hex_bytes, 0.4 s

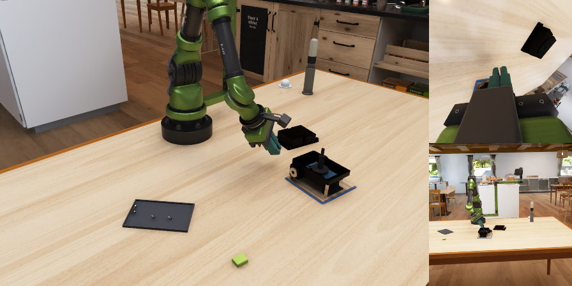R 167 497 880, 49 82 29, 29 -47 83, 6. Camera 553, 0 48 88, 100 0 0

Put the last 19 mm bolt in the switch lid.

7E69078B77307D345AF62
